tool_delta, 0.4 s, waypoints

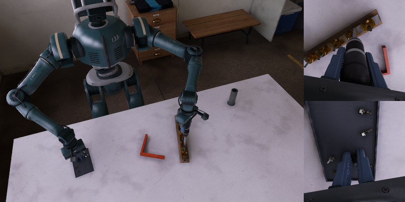R -448 1108 653, 0 100 0, -84 0 -54, 12. L 117 935 710, -2 100 2, -68 0 -73, 33. Base. Camera 1123, -4 72 69, 100 5 0

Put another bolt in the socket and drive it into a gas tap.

R501500502500500500488 L500500506500500500467 B500500500
